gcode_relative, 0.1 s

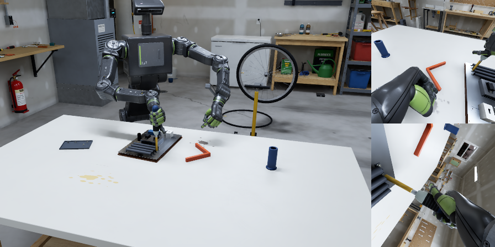R 706 -212 930, 60 -76 -26, 77 63 -5, 0, tips 65 96 78, 21 30 71, 5 29 61, -11 28 56, -27 37 70. L 638 96 858, -17 -61 -77, -98 15 10, 0, tips 21 -44 80, 17 -47 124, 6 -44 74, -10 -40 66, -22 -38 60. Base. Camera 2032 -613 1476, -85 37 -36, 40 92 0

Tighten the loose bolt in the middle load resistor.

T1 G91 G1 X0.1 Y-0.1 Z5.1 A0.0 B0.0 C0.0 S0.5
